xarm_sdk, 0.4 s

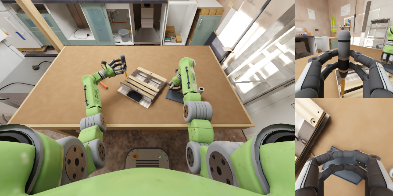R 602 -219 792, 4 6 -100, 13 -99 -6, 0, tips 18 -6 129, 18 5 129, -18 7 130, -18 -7 130. L 706 176 954, 64 -77 1, -77 -64 0, 22, tips 19 19 145, 18 -19 146, -18 -19 146, -18 19 146. Base. Head 0 58. Camera 104 1 1452, 53 0 -85, 0 -100 0
right.set_servo_cartesian([601.7, -219.4, 792.1, -176.8, -2.6, 7.3])
right.set_gripper_position(0)
right.move_thumb(18.4, -6.1, 129.0)
right.move_index(18.4, 4.8, 128.9)
right.move_middle(-18.4, 7.0, 129.6)
right.move_ring(-18.4, -6.6, 129.7)
left.set_servo_cartesian([705.9, 176.2, 954.0, -17.9, -89.2, 147.9])
left.set_gripper_position(149)
left.move_thumb(18.6, 19.3, 145.1)
left.move_index(18.4, -18.7, 145.6)
left.move_middle(-18.4, -19.0, 145.6)
left.move_ring(-18.4, 19.4, 145.7)
base.move(0.0, 0.0, 0.0)
head.move(0.0, 57.9)

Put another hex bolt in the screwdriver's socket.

right.set_servo_cartesian([597.2, -196.9, 802.8, -170.3, -14.6, 41.4])
right.move_thumb(18.4, -0.5, 125.8)
right.move_index(18.4, -4.4, 122.8)
right.move_middle(-18.4, -3.9, 122.7)
right.move_ring(-18.4, 4.3, 122.7)
left.set_servo_cartesian([705.2, 174.8, 953.8, -19.8, -89.1, 149.9])
left.set_gripper_position(45)
left.move_thumb(19.1, -8.6, 132.1)
left.move_index(17.4, 24.2, 118.5)
left.move_middle(-19.4, 22.9, 120.6)
left.move_ring(-19.4, -24.7, 115.7)
base.move(-0.1, 0.0, 0.0)
